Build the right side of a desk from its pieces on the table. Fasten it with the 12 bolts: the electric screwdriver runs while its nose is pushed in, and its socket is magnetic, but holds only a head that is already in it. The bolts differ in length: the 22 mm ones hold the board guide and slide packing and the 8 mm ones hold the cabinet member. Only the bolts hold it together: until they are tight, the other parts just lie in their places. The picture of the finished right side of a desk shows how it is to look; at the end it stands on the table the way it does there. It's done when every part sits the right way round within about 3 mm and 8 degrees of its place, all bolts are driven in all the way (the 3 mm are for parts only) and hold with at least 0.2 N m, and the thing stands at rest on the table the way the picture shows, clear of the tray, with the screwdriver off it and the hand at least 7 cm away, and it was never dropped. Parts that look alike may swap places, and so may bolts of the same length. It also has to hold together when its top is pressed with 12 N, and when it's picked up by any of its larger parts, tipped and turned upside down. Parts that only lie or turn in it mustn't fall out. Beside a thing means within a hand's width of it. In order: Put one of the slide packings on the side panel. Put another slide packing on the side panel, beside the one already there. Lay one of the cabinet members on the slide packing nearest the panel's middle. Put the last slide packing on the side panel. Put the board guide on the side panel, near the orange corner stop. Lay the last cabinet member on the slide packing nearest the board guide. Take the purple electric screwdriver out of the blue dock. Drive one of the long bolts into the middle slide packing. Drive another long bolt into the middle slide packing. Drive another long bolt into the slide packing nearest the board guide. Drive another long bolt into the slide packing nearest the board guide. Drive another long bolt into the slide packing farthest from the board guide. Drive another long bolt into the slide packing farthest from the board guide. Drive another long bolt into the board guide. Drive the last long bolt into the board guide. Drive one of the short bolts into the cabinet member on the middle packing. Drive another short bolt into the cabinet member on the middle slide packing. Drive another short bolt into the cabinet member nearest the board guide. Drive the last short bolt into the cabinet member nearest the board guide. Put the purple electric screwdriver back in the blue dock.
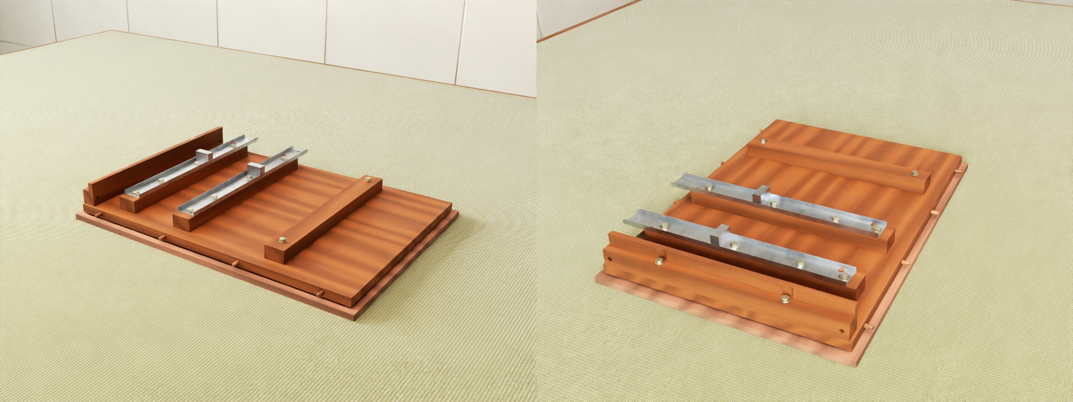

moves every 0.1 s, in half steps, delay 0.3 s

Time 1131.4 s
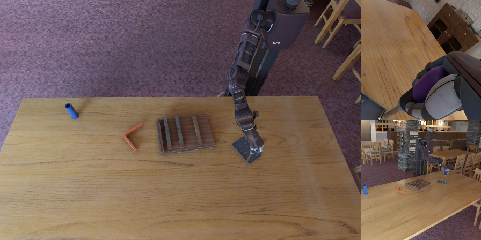C559 R595758366511599494561488422022t513521604i520555605m505557605r492536547l482535543e576723452

R497502534478470502500
R495506536476470504500
R495506536476468504500
R495508534476468506500
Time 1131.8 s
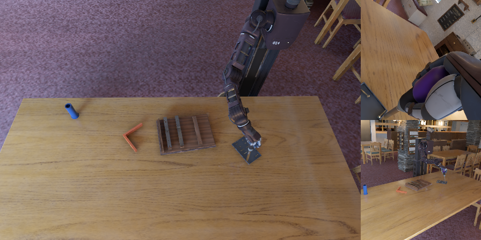C559 R593759372513597481576478439022t513521604i520555605m505557605r492536547l482535543e571729459

R496508532476470508500
R495512534474470508500
R495512534474470510500e478510530
R492514532474470510500
